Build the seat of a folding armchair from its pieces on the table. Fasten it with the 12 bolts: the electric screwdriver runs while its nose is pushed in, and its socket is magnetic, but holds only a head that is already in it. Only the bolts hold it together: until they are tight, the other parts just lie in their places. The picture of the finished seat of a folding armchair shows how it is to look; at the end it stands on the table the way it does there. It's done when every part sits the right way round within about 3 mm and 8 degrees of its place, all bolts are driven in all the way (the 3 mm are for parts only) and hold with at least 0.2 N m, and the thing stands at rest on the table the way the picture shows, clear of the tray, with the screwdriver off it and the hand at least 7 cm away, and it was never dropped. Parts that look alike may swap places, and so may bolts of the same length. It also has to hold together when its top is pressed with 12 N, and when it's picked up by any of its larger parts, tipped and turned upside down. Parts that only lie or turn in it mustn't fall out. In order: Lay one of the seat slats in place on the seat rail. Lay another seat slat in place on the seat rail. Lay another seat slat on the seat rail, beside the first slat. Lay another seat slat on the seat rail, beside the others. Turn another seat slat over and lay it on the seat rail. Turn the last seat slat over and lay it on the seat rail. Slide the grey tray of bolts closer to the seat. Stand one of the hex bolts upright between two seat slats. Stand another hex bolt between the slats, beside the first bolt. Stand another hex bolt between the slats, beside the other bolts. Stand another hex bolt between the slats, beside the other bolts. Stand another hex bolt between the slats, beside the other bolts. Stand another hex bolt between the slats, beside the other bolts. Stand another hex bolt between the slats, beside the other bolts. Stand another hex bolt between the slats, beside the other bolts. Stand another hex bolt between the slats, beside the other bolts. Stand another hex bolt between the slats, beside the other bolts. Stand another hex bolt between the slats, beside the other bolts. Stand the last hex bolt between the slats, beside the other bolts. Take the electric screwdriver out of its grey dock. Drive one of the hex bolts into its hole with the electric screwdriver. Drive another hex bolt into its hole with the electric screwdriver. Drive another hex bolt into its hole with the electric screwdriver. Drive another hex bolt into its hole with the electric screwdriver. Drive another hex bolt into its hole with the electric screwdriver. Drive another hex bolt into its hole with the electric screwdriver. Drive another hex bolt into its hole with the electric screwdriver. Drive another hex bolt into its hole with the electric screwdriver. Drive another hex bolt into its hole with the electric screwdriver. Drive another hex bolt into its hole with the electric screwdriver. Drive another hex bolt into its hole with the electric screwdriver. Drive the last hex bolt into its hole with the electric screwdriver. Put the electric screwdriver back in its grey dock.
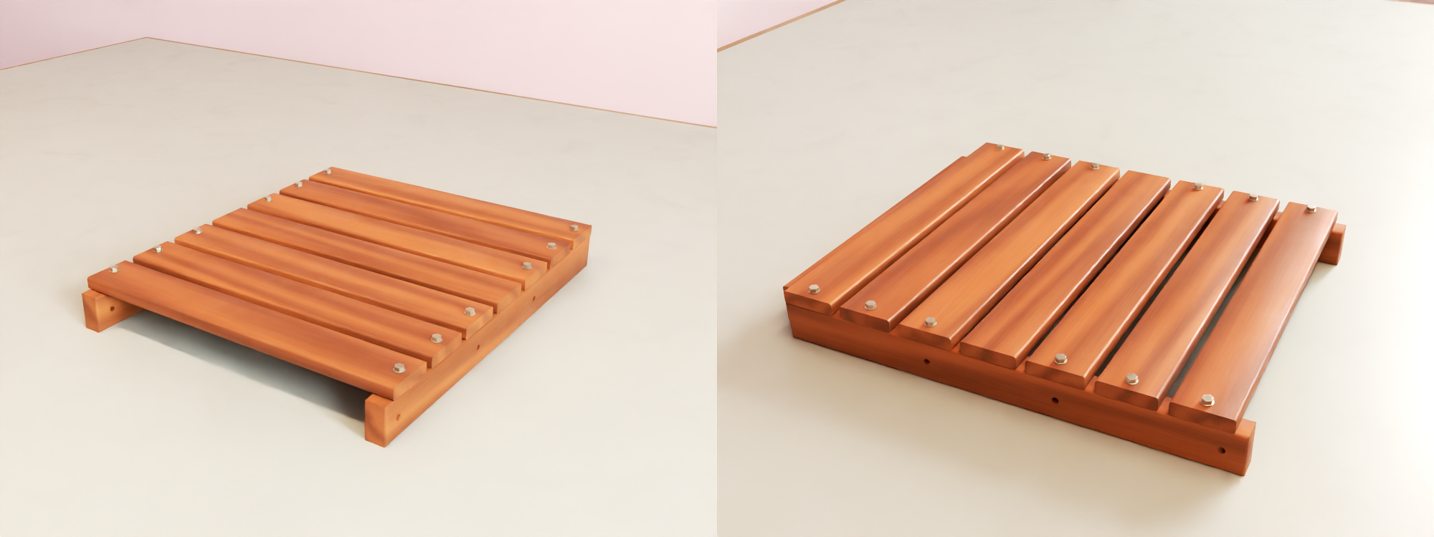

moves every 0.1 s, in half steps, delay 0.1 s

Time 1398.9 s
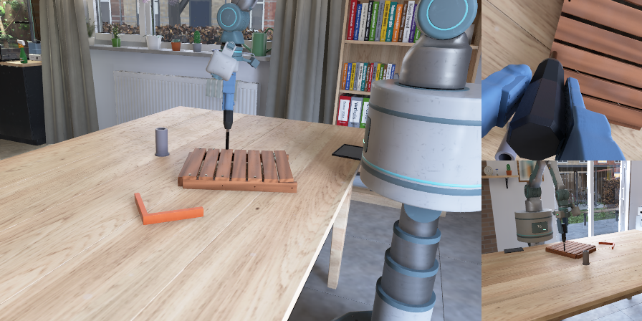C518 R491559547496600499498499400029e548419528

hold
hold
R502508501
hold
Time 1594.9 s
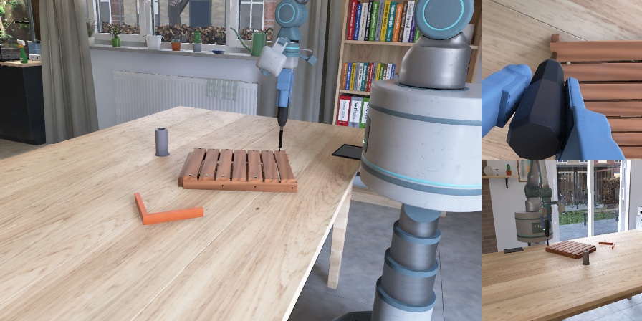C518 R531555547496600501469500405029e567403529

R502496499
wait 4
R502496499
hold
R503496497
hold
R504496499
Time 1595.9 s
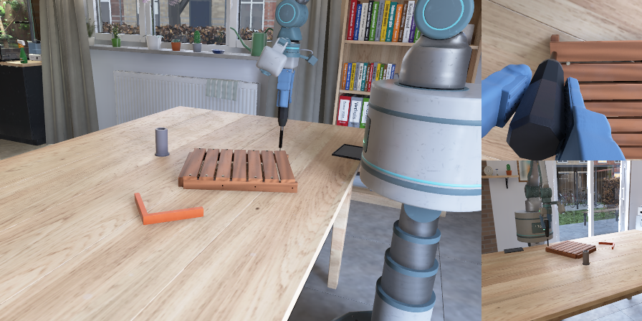C518 R531555546496600501469500405029e567403529

hold
hold
hold
R501496498
hold
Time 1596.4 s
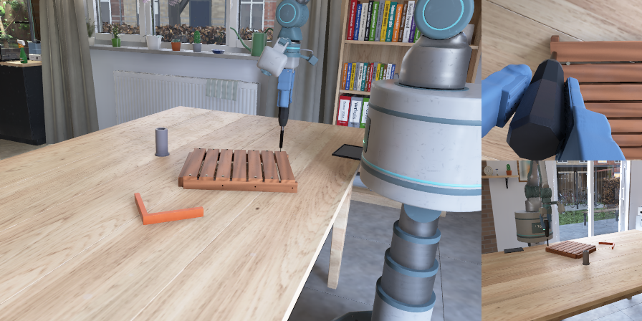C518 R532555547496600501469500405029e568403529

hold
hold
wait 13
R502496499499500502500
hold
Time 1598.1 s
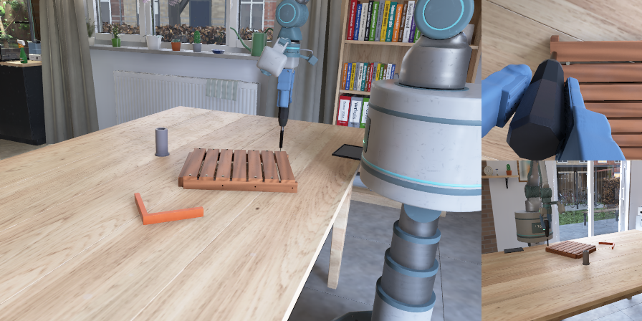C518 R532555547497600501469500405029e568403529

hold
hold
hold
R500496500500500500500
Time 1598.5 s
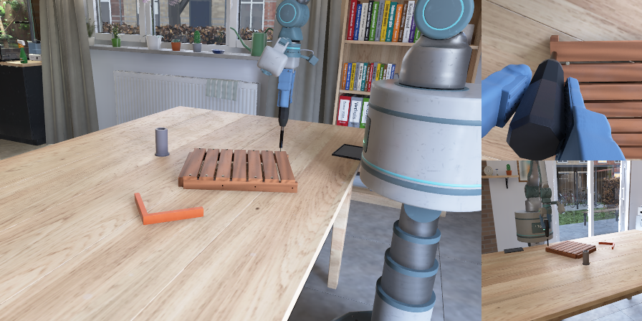C518 R532555547496600501469499405029e568403529

hold
R502498499
R502500499
R502502499
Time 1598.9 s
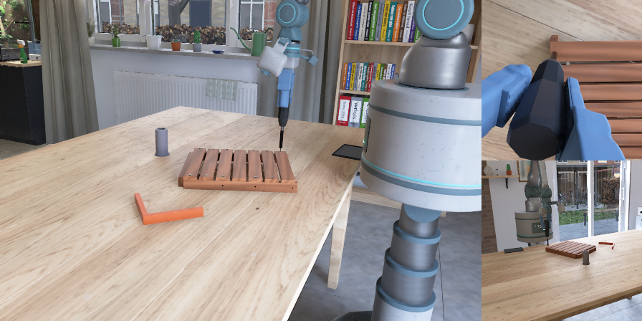C518 R532555547496600500469499405029e567403529

hold
R501500498
R501500498
R502500499
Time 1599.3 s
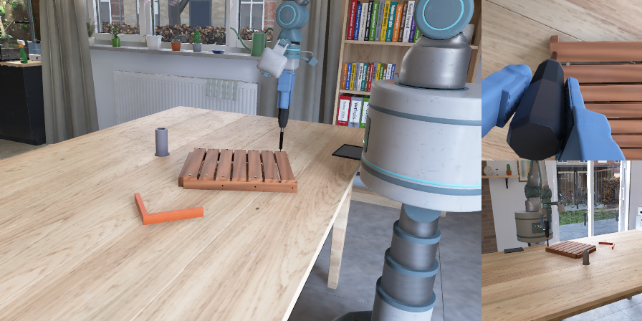C518 R532556547496600501469499405029e566404529

R502500499
R502500499
R502496499
hold
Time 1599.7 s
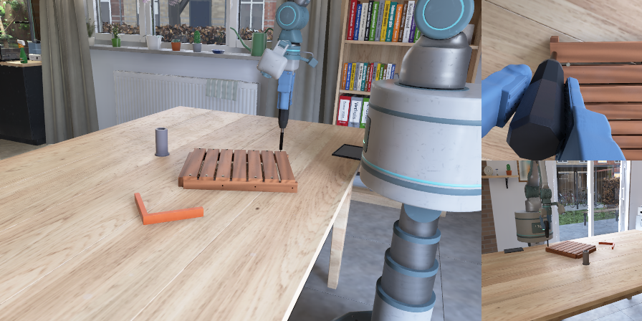C518 R532556547496600501469499405029e566404529

hold
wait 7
R501498498
R501502498
R501506498
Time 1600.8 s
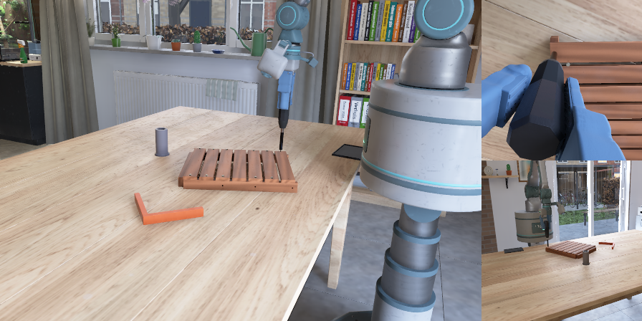C518 R532557547496600501469500405029e566404529

R502508499
hold
R502504499
hold
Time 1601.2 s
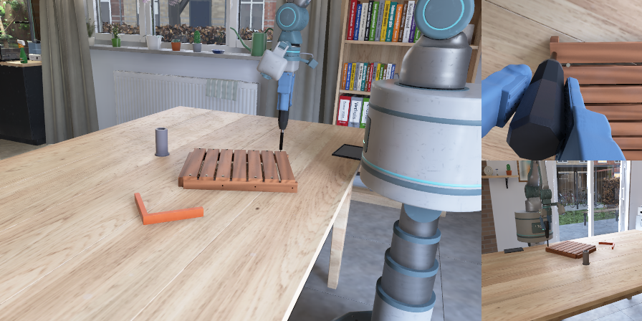C518 R532557547496600501469500405029e566405530

R501506498
hold
R502506499
hold
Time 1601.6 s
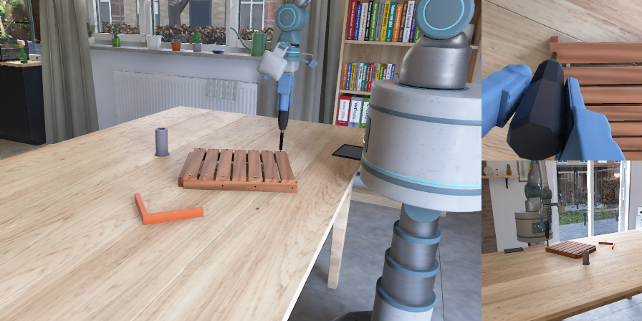C518 R532558547497600501469500405029e565405530

hold
hold
R502506501
hold
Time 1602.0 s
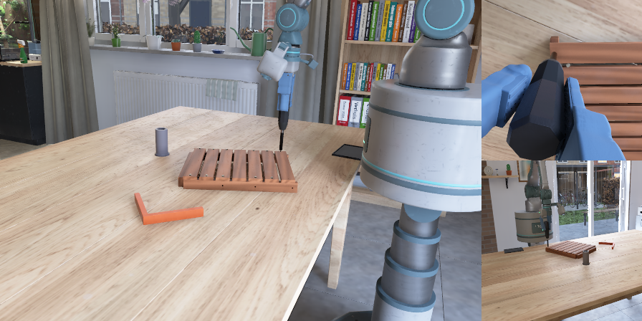C518 R532558547496600501469500405029e565405530

R502506499
hold
hold
R502506499
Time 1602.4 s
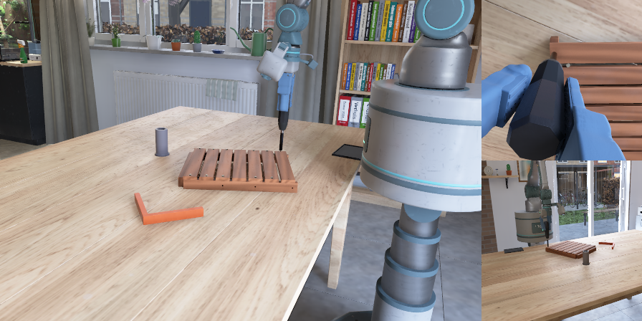C518 R532558547496600501469500405029e565405530

hold
hold
R502506499
hold
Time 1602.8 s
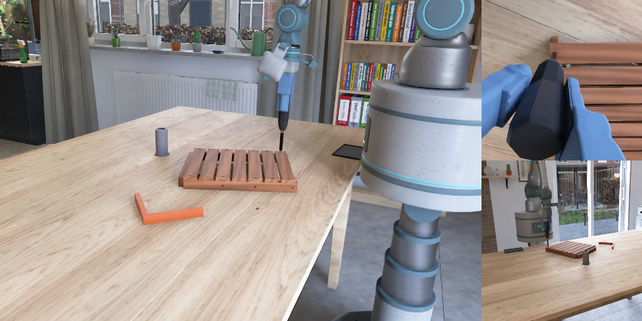C518 R532558547496600501469500405029e565405530

R502506499
hold
hold
R502506499
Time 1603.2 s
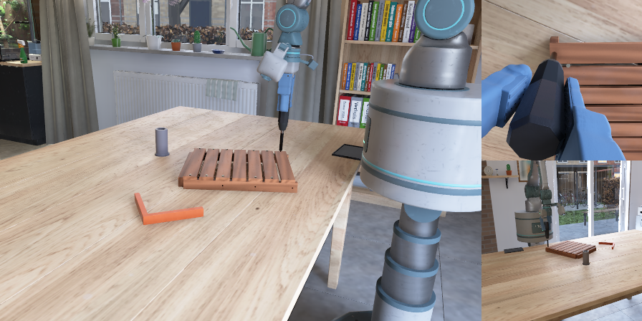C518 R532558547496600501469500405029e565405530

hold
R501506498
hold
R502506499
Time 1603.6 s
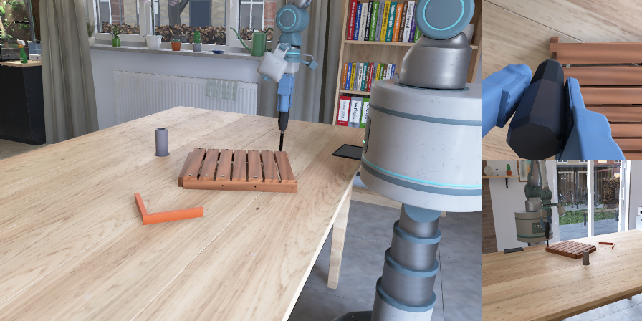C518 R532558547497600501469500405029e565406530

R502508499
hold
R502506499
hold
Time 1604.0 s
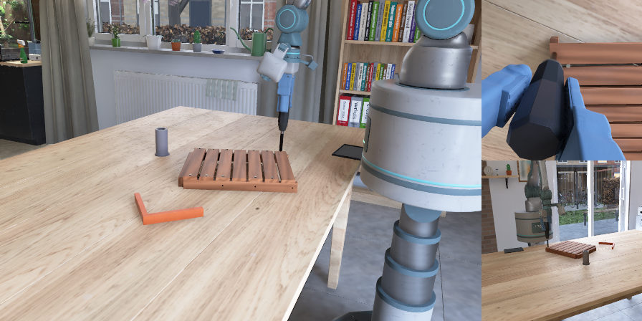C518 R532559547496600501469500405029e565406530

R502506499
hold
hold
R502508499
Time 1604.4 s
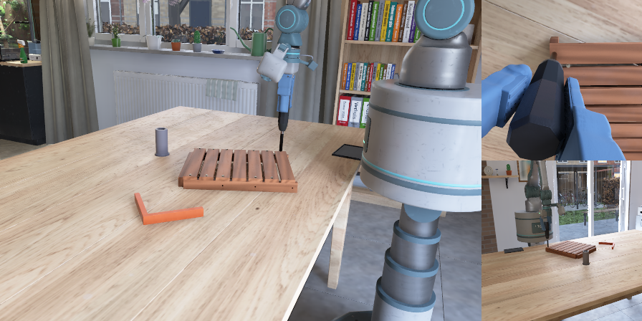C518 R532559547496600501469500405029e564406530

hold
hold
hold
hold
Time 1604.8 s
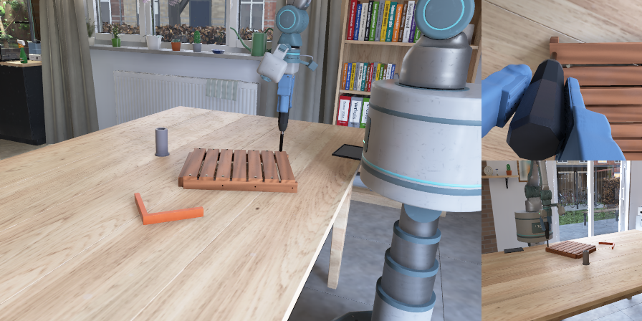C518 R532559547496600501469500405029e564406530

hold
hold
hold
hold
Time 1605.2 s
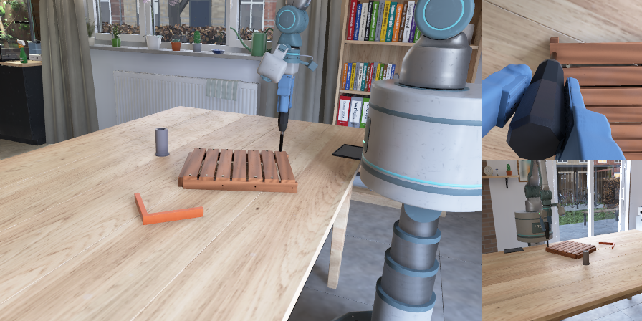C518 R532559547496600501469500405029e564406530

hold
R502506499
R502508499
hold
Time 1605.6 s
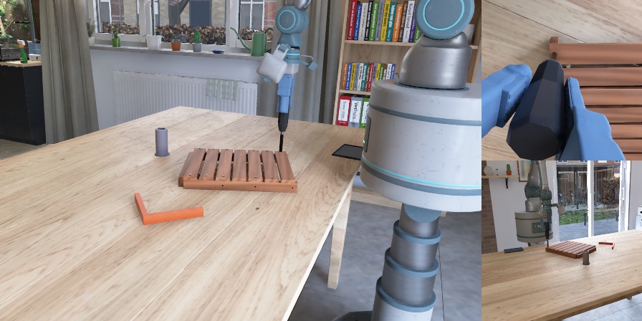C518 R532559547496600501469500405029e564406530

hold
hold
hold
hold
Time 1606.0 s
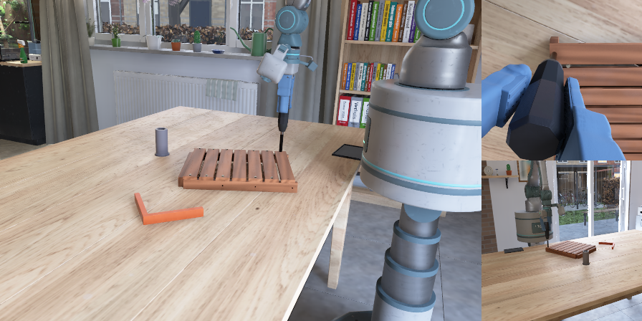C518 R532559547496600501469500405029e564406530

hold
hold
hold
hold
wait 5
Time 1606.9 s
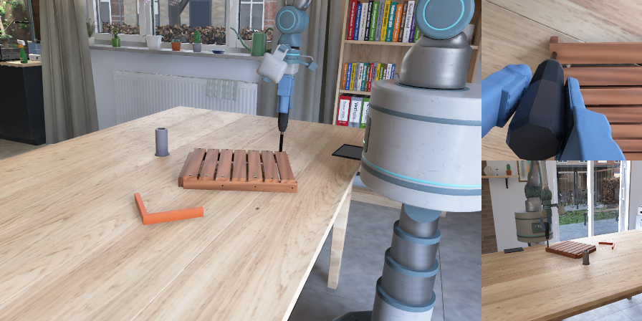C518 R532559547496600501469500405029e564406530

hold
hold
hold
hold
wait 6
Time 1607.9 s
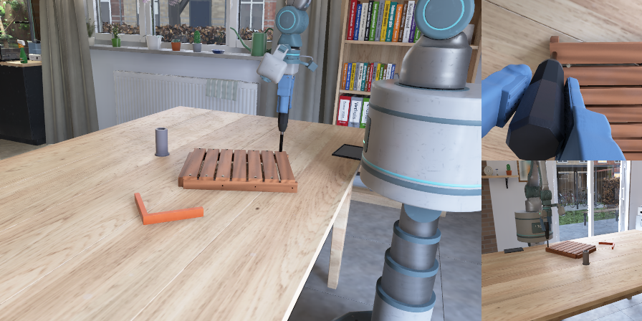C518 R532559547496600501469500405029e564406530

hold
hold
hold
hold
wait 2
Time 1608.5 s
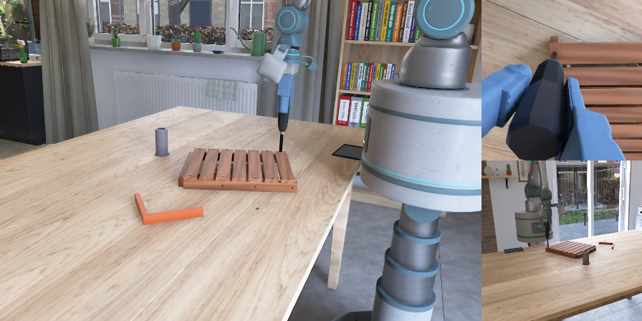C518 R532559547496600501469500405029e564406530

hold
hold
R502506499
hold
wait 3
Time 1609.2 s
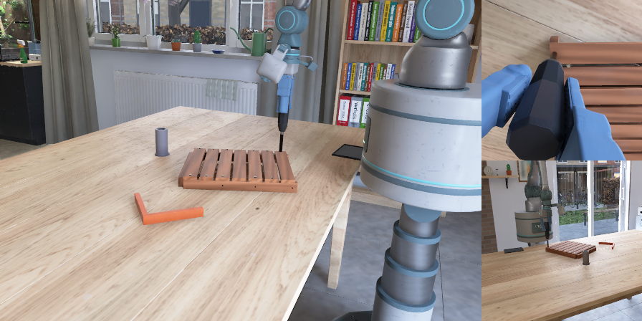C518 R532559547496600501469500405029e564406530

hold
hold
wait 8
R504504499
R504500499
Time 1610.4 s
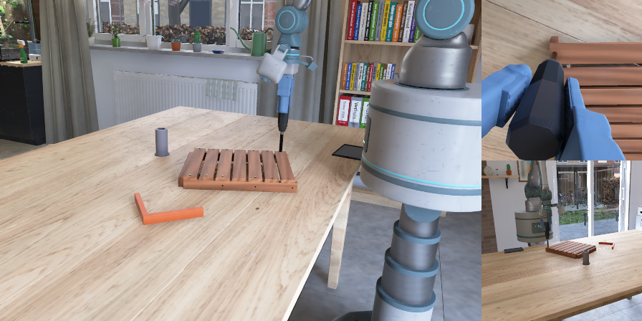C518 R532559547496600501469500405029e564406530

R502496501499500498500
R495494503498500493500
R486496506493500488500
R473498515487500480500
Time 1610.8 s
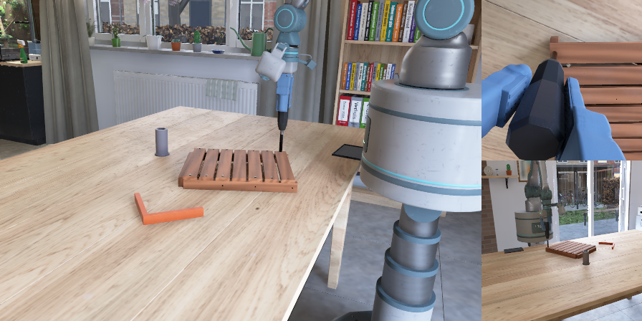C518 R531558547500600499469499405029e563407531

R464500519485500473500
R459502520485500473500
R462504517484500475500
R465506515482500474500
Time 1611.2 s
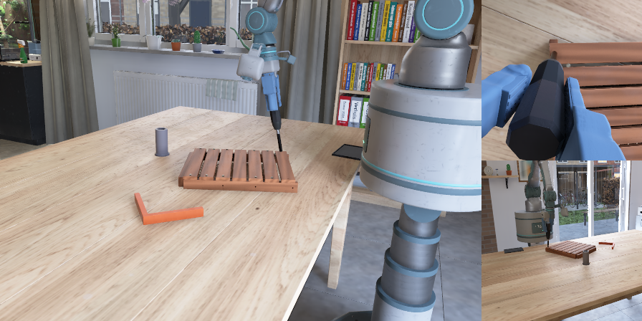C518 R523559551523596487468495405029e552418537

R469506514484500477500
R481502507488502482500
R490494506494500490500
R491486504
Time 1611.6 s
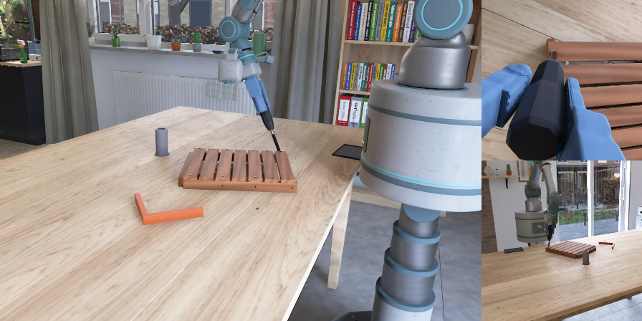C518 R517561554538589477467490406029e545428541

R486482505501500498500
R486484506
R488488505500500500500
R495492503
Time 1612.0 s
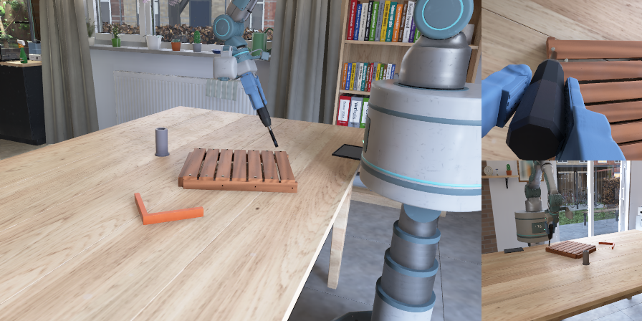C518 R514558555539589477467490406029e545429541

hold
hold
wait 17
R503494497
R504492495501500502500
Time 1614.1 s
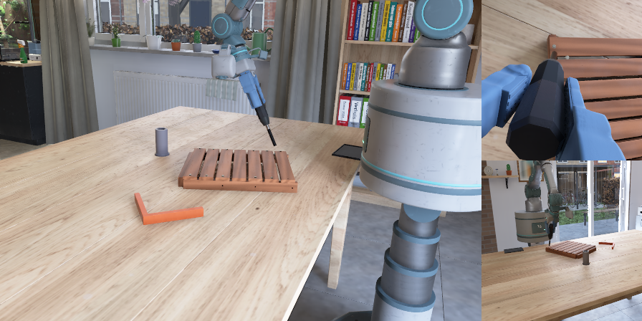C518 R514558555539589477467490406029e545429541

R509488490504498507500
R518482478507494519500
R528478466512492530500
R536476454519490538500
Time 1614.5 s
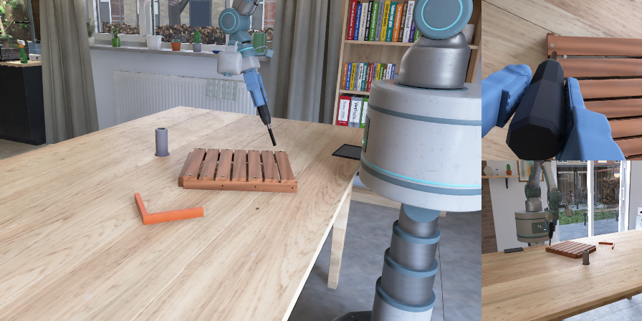C518 R517555551527595483472491404029e552418536

R537478448521490543500
R534480453519490538500
R526486466513492528500
R514494481508496517500
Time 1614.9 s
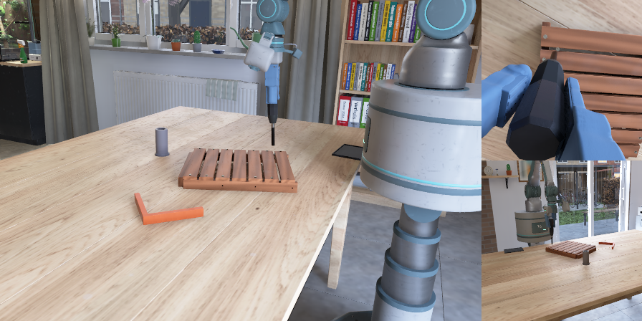C518 R524552542500600498480498402029e565403525

R507498491504498507500
R503496497
hold
hold
hold
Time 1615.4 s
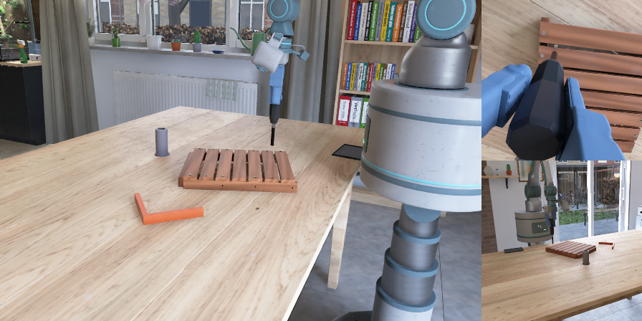C518 R525552541496600500481500402029e567402524

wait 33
R506502500
R513512497
R516518496
R511516499
